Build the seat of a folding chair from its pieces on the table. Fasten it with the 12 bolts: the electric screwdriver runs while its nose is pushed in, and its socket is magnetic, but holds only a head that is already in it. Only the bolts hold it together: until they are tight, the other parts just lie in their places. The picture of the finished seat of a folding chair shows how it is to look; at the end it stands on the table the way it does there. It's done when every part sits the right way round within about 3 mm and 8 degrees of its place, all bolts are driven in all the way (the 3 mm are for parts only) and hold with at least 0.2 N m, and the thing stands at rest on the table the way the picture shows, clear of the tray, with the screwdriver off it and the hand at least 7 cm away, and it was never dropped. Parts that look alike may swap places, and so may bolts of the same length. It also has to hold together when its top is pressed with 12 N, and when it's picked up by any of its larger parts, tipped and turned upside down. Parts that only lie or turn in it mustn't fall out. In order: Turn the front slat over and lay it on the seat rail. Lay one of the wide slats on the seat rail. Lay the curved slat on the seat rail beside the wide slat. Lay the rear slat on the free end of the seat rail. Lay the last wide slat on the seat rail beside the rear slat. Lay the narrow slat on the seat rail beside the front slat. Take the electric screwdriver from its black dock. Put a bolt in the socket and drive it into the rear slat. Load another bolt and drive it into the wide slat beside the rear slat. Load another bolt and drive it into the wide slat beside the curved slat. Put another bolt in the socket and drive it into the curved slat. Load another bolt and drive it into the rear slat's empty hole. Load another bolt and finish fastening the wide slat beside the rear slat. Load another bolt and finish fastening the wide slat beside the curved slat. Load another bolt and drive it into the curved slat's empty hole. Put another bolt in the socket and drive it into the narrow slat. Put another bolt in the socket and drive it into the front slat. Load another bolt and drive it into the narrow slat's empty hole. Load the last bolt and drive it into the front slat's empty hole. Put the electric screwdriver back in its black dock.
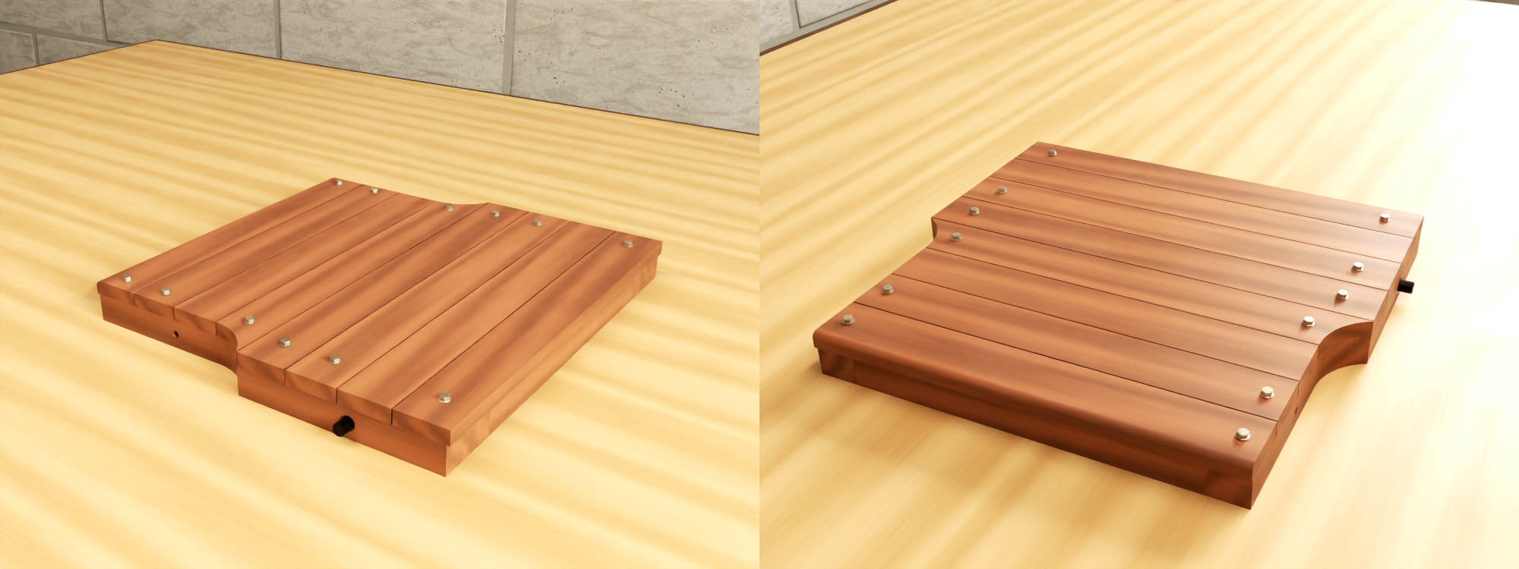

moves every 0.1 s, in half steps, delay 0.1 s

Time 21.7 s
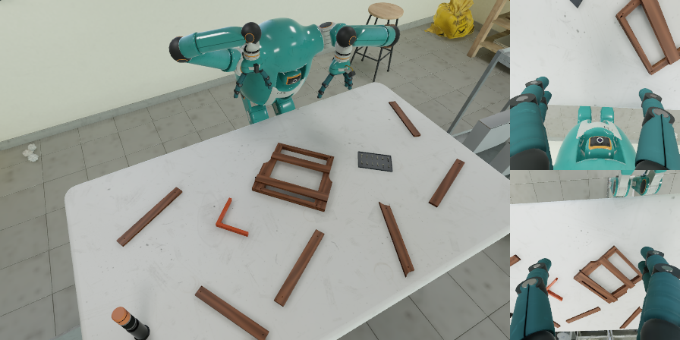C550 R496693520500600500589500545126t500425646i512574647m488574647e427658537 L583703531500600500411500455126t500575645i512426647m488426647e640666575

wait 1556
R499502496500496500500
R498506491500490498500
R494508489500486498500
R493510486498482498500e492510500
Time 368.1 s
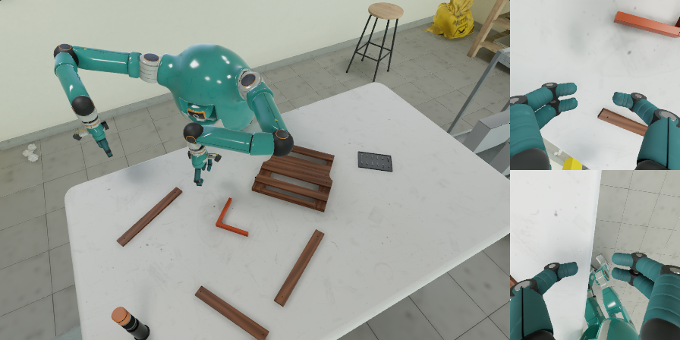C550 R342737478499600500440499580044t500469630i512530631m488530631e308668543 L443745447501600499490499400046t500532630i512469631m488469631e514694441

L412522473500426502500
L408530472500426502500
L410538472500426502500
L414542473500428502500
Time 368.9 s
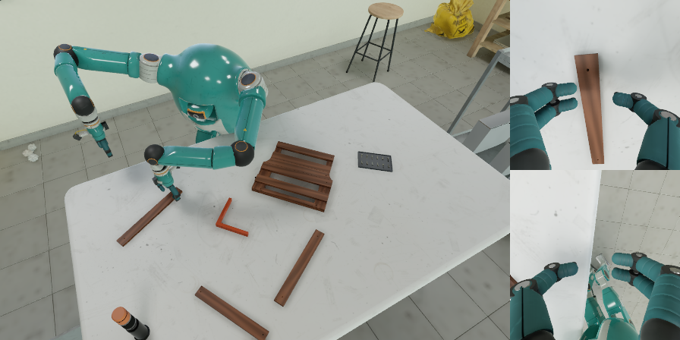C550 R342737478499600500440499580044t500469630i512530631m488530631e308668543 L410759436500600501575501434046t500532630i512469631m488469631e485704440

L491534496498492500500
L496526499
L500518500500500502500
L500512500
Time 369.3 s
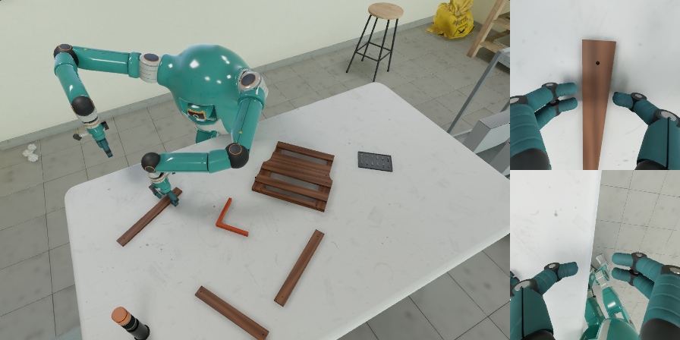C550 R342737478499600500440499580044t500469630i512530631m488530631e308668543 L407767435501600501581500441046t500532630i512469631m488469631e481708442

L502506498
hold
hold
hold
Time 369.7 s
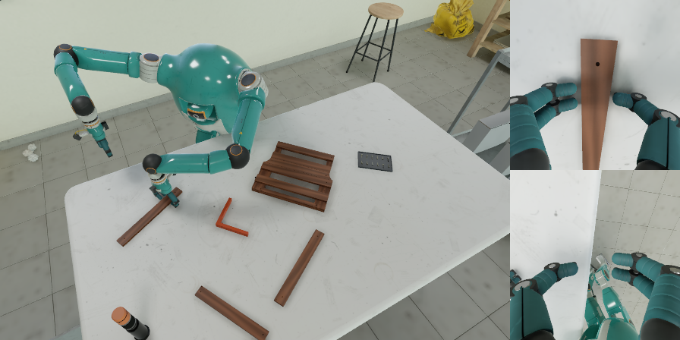C550 R342737478499600500440499580044t500469630i512530631m488530631e308668544 L407768435500600501581501441046t500532630i512469631m488469630e482708442

hold
Li500501500
hold
hold
hold
hold
hold
hold
Lm500499501
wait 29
Lm500500501
hold
Lt500493500i500505500m500505500
hold
Li500505500m500505500
Lt500497500i500505500m500505500
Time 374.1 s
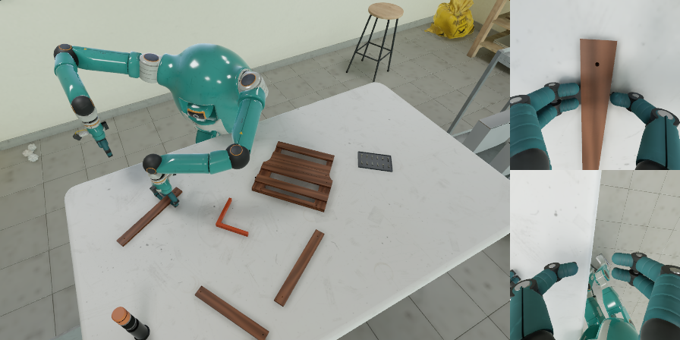C550 R342737478499600500440499580044t500469630i512530631m488530631e308668544 L407768435500600500581501441036t500526630i512473630m488472630e482708442

Li500505500m500505500
Lt500503500i500499500m500505500
Lt500498498i500503499m500503499
Lt500490495i500508497m500507497
Lt500484492i500514494m500511494
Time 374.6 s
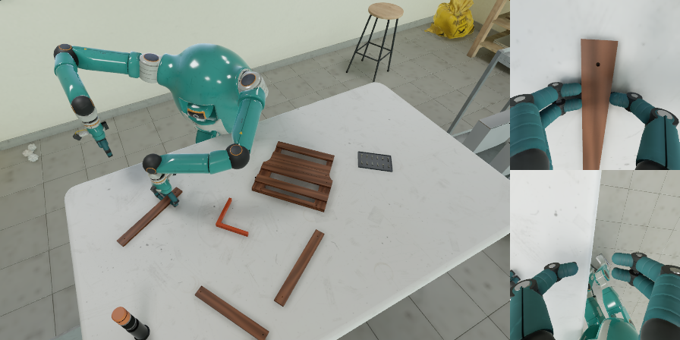C550 R342737478499600500440499580044t500469630i512530631m488530631e308668544 L407768435500600500581500441033t500526629i512476630m488477630e482708442

Lt500485493m500512495
Lt500484492i500514494m500514494
Lm500513495
hold
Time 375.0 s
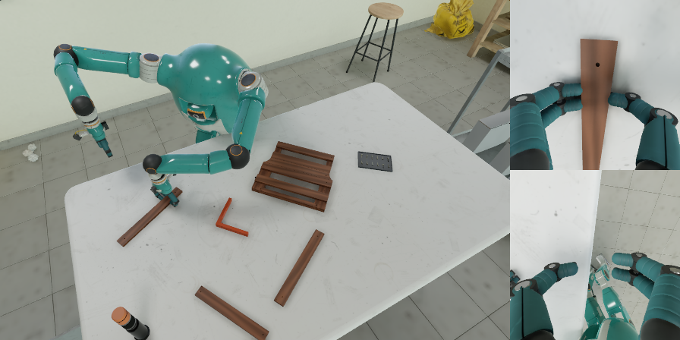C550 R342737478499600500440499580044t500469630i512530631m488530631e308668544 L408768435500600500581500441030t500525629i512477630m488477629e482709442

Lt500483492
L498498500
L498496500
L498490500
L500482500
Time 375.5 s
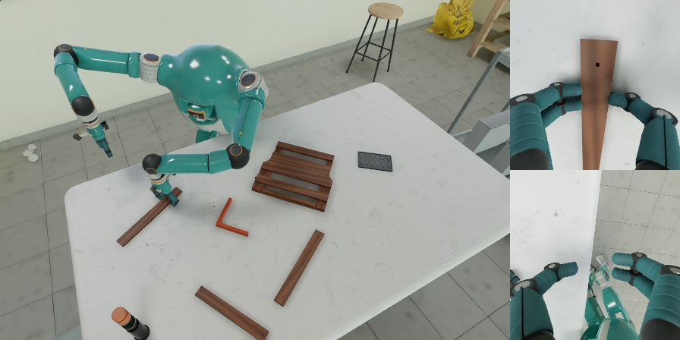C550 R342737478499600500440499580044t500469630i512530631m488530631e308668544 L407767435500600500581500441030t500524629i512477630m488477630e482708442

L500474500
L500464500
L500454500
L503446497498502498500
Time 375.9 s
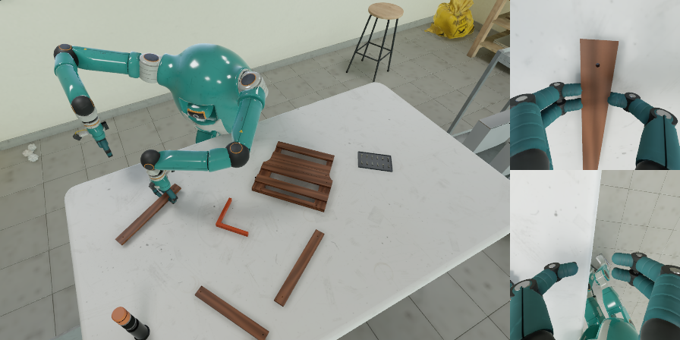C550 R342737478499600500440499580044t500469630i512530631m488530631e308668544 L407760435500600501581500441030t500524629i512477630m488477630e482704441

L510440492495506495500
L520434484488512491500
L532434474481518486500
L544438465476526478500m500514494e507432495
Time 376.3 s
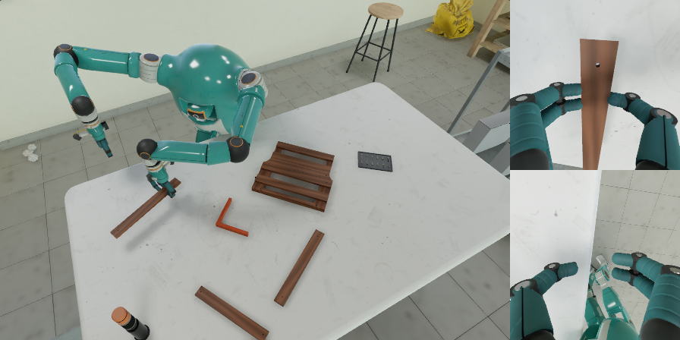C550 R342737478499600500440499580044t500469630i512530631m488530631e308668544 L412746431506599492575490435030t500524629i512477630m488477630e482695440

L554444457471530471500e510410500
L562446450469534465500e511404504
L564448448469534463500i500514495e512408509
L564458450472534459500e510424512
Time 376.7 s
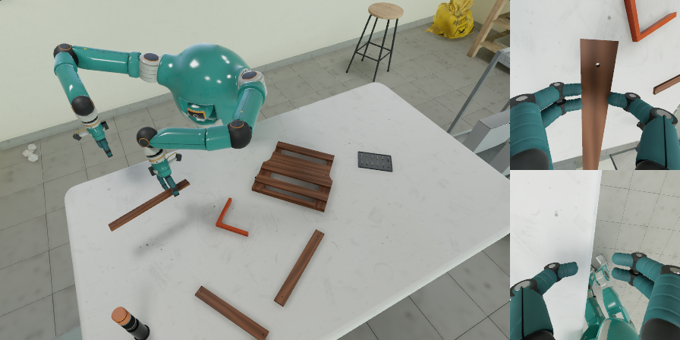C550 R342738478499600501440499580044t500469630i512530631m488530631e308668543 L425735420525591467551459424030t500524629i512477630m488477630e485676441

L562454448470532457500e507426516
Re500498500 L564464448473530455500e502430519
L564474450477528456500e505448515
L559476453479524457500
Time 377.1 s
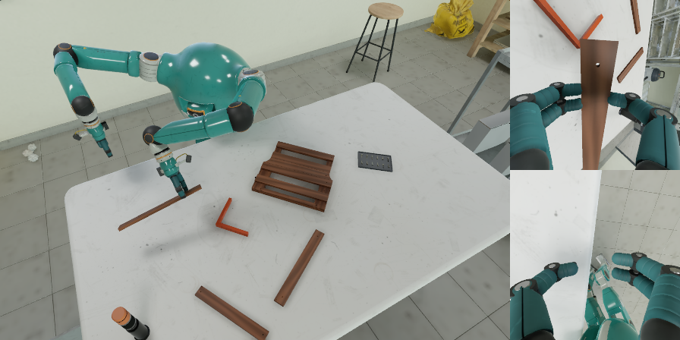C550 R342738479499600501440499580044t500469630i512530631m488530631e308668543 L440727409541571443515433427030t500524629i512477630m488477630e487662444

L547474461481518465500
L535492473489512475500e501488504
L520492482493506484500
L510496492
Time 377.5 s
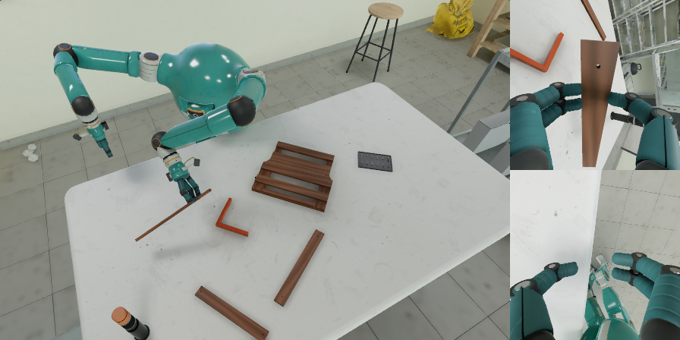C550 R342737478499600500440499580044t500469630i512530631m488530631e308667543 L447723402547557433494426433030t500524629i512477630m488477630e488659445

L502500498498502498500
hold
hold
hold
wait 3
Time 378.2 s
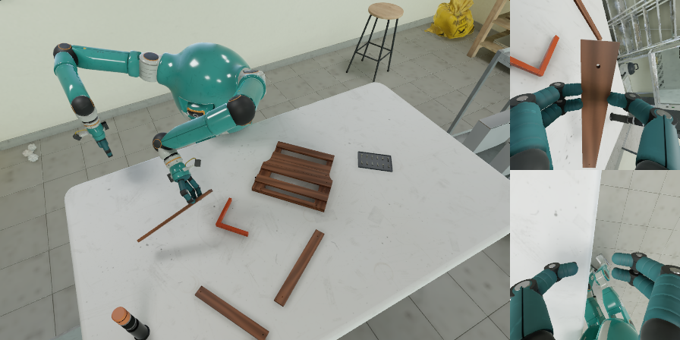C550 R342737478499600500440499580044t500469630i512530631m488530631e308667543 L448723402548555431492425434030t500524629i512478630m488477630e487659445

hold
hold
hold
hold
hold
hold
hold
hold
Lt500484492
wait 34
Lm500514493
hold
hold
hold
hold
hold
hold
hold
hold
hold
hold
hold
hold
hold
B495500500
B483501500
B469503499
B461504499
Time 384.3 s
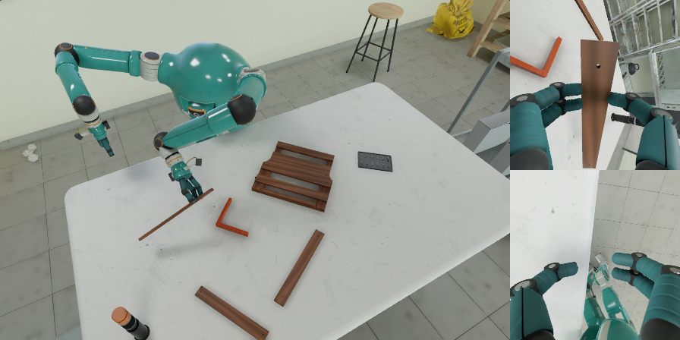C550 R343738482500600501440499580044t500469630i512530631m488530631e309667546 L449723405548555432492425434030t500524629i512478630m488477630e488659448

B464503499
B477502499
hold
hold
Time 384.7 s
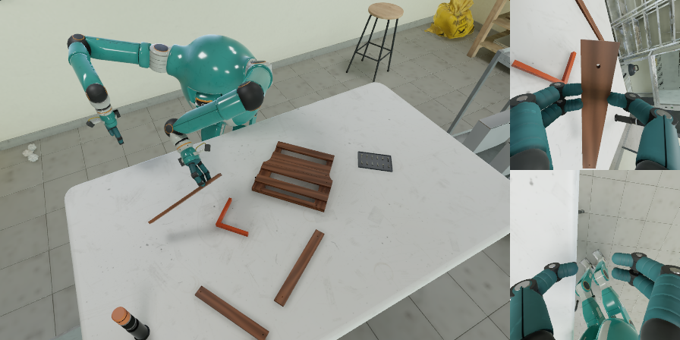C550 R349737496499600500440500580044t500469630i512530631m488530631e315667560 L454722419547555431492425435030t500524629i512478630m488477630e494659461

hold
hold
hold
hold
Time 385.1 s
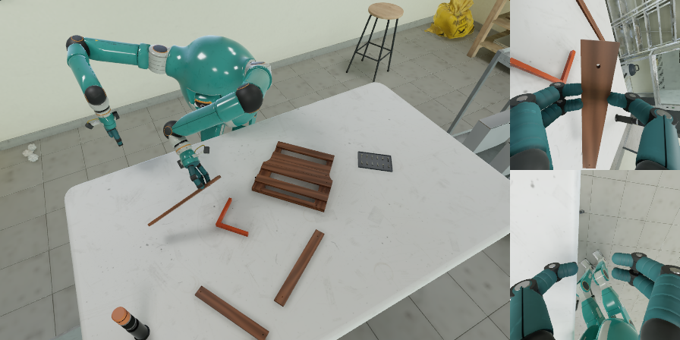C550 R348737494499600500440499580044t500469630i512530631m488530631e315667559 L454723417548555431492425434030t500524629i512478630m488477630e494659460

hold
hold
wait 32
L502498500502502498500
L506494501505506495500
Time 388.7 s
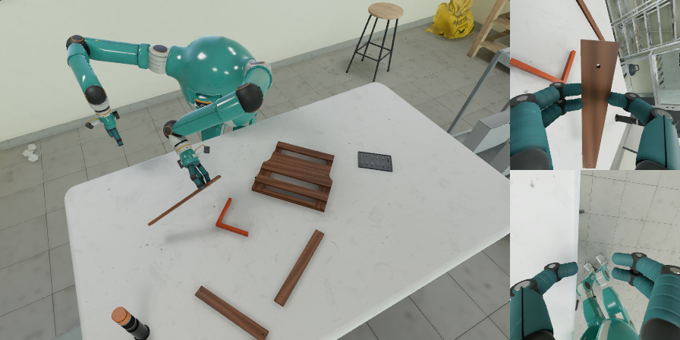C550 R348737494499600500440499580044t500469630i512530631m488530631e315667559 L454723417548555431491425434030t500524629i512478630m488477630e494659460

L511488504512510490500
L517480508519516486500
L522474511527524481500
L528466514532530474500
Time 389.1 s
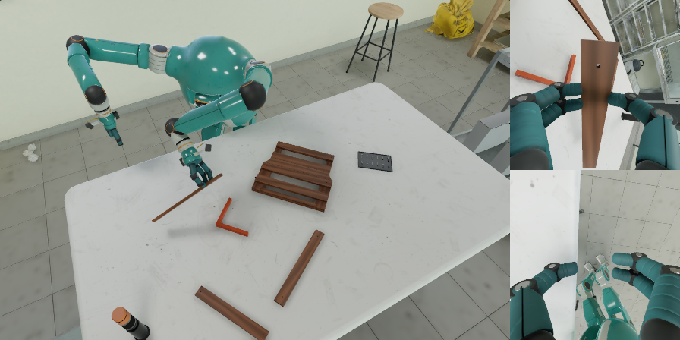C550 R348737494499600500440499580044t500469630i512530631m488530631e315667559 L457720418546559433478434428030t500524629i512478630m488477630e500655462

L530466515535532473500
L528466514535534473500
L530470513535536473500
L532476515537536473500
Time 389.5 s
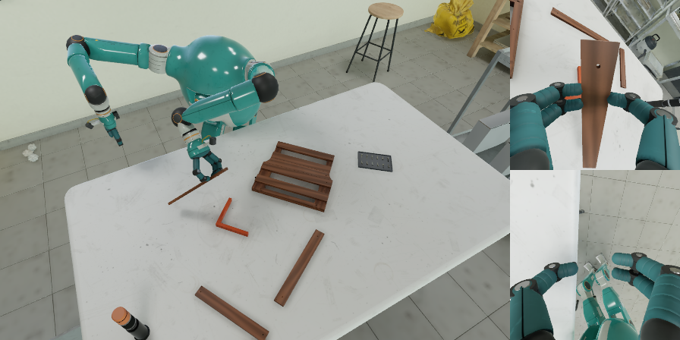C550 R348737494499600500440499580044t500469630i512530631m488530631e315667559 L463713422542566438449461424030t500524629i512478630m488477630e510649465

L532480515537538473500
L530484515535540473500e541484517
L530486513534540477500
L532488513534540477500
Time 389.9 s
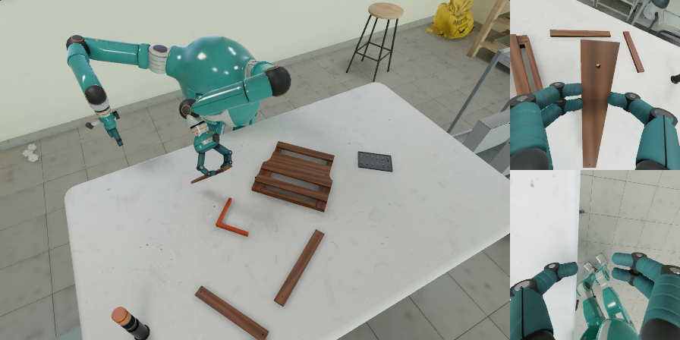C550 R348737494499600500440499580044t500469630i512530631m488530631e315667559 L469709425539574444423493437030t500524629i512478630m488477630e519646468

L532490513533542479500
L530496515533542479500
L530500515531544480500
L530502515531546480500
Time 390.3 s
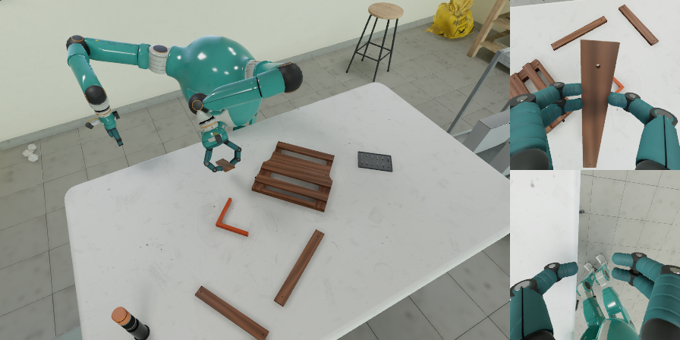C550 R348737494499600500440499580044t500469630i512530631m488530631e315667560 L476707428535580452408519465030t500524629i512478630m488477630e529647471

L530506513530546482500e538502514
L530510513530546482500
L532512513530546484500
L532518513530548484500
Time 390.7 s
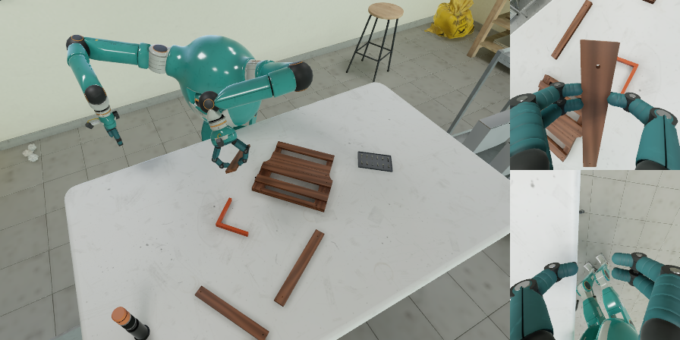C550 R348737494499600500440499580044t500469630i512530631m488530631e315666559 L482709431531585458406534499030t500524629i512478630m488477630e535647473

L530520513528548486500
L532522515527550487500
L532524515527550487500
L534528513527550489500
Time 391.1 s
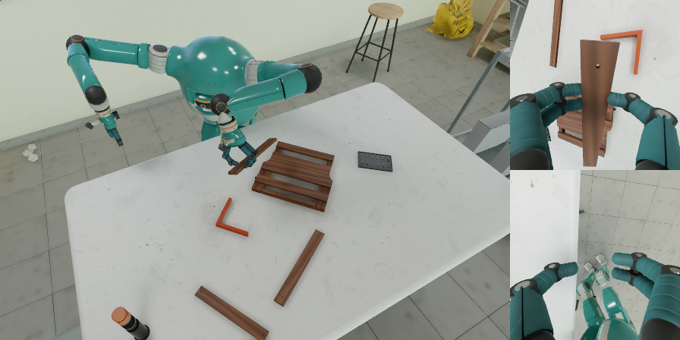C550 R348737494499600500440499580044t500469630i512530631m488530631e315667559 L488713434527590466417539540030t500524629i512478630m488477630e544652476

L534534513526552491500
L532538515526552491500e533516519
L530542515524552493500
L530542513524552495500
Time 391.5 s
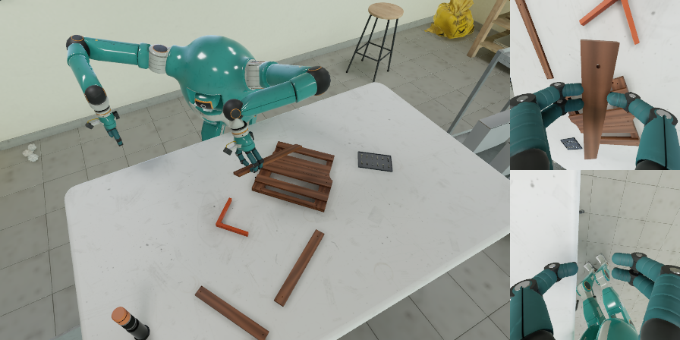C550 R348737494499600500440499580044t500469630i512530631m488530631e315667559 L496722438521595476446532578029t500525630i512478630m488478630e553657481

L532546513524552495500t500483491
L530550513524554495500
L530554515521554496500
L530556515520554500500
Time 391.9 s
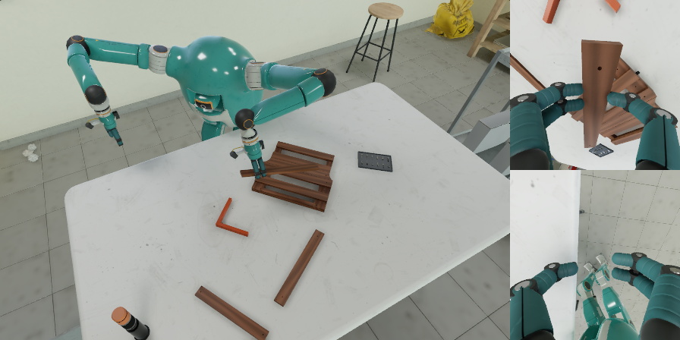C550 R348737494499600500440499580044t500469630i512530631m488530631e315667560 L502731440517597484478520596029t500525630i512478630m488478630e557661483

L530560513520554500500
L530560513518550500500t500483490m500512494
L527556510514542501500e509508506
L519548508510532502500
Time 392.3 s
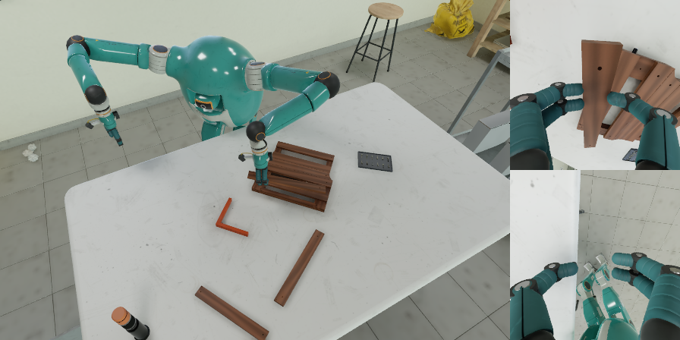C550 R348737494499600500440499580044t500469630i512530631m488530631e315667560 L509745444512599494520504598029t500525630i512478630m488478630e562666486

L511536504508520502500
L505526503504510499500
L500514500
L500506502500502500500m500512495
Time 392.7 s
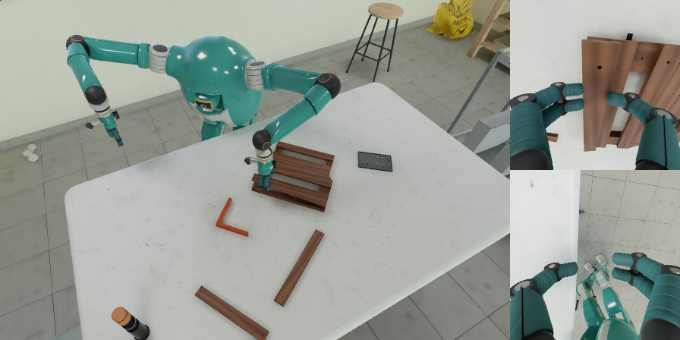C550 R348737494499600500440499580044t500469630i512530631m488530631e315667559 L511752445511599497533500594029t500525630i512478630m488478629e562667485

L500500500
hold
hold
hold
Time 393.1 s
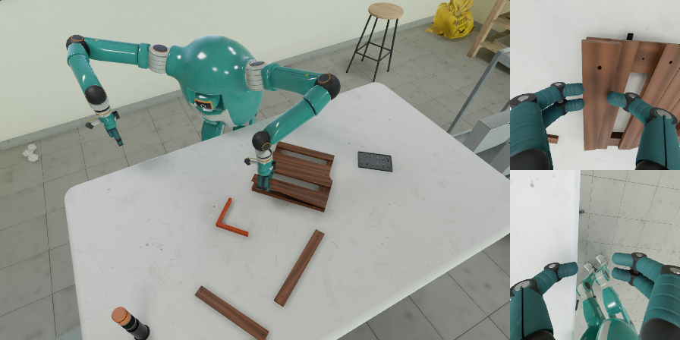C550 R348737494499600500440499580044t500469630i512530631m488530631e315667559 L511753445511599497534500594029t500525630i512478630m488478630e562667485

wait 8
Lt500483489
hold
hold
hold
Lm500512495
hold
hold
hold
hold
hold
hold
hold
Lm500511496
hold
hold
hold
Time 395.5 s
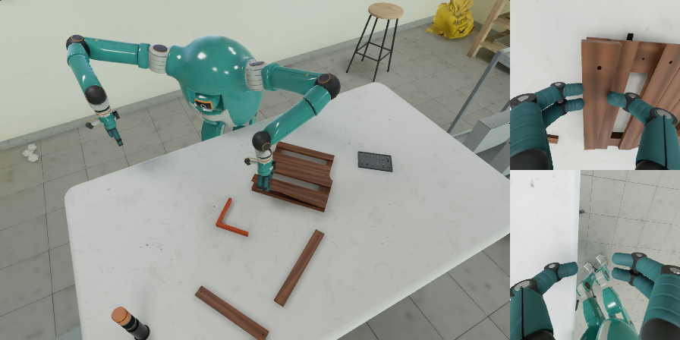C550 R348737494499600500440499580044t500469630i512530631m488530631e315667559 L511753445511599497534500594029t500525630i512478630m488478630e562667485

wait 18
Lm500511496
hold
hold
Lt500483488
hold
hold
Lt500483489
